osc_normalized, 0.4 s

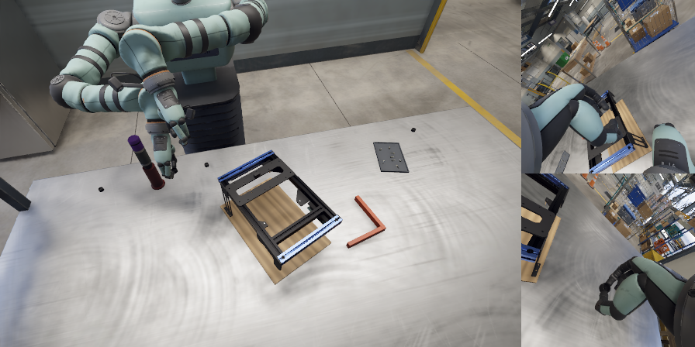R 601 -97 187, -1 0 -100, 98 -19 -1, 5, tips 14 25 91, 15 50 91, 6 37 58. L 634 -43 325, 7 -3 -100, -89 -46 -5, 12, tips 15 -22 91, 14 -57 92, 6 -37 62. Base. Camera 1114 65 744, -63 10 -77, 20 98 -4

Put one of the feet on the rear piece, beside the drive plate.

[0.039, 0.495, -0.026, -0.001, 0.001, -0.090, 0.94, 0.000, 0.000, 0.000, -0.002, 0.002, 0.006, 0.000, 0.000, 0.000, 0.001, 0.005, 0.000, 0.000, 0.000, 0.000, 0.71, 0.000, 0.000, 0.000, 0.000, 0.000, 0.000, 0.000, 0.000, 0.000, 0.000, 0.000, 0.000]
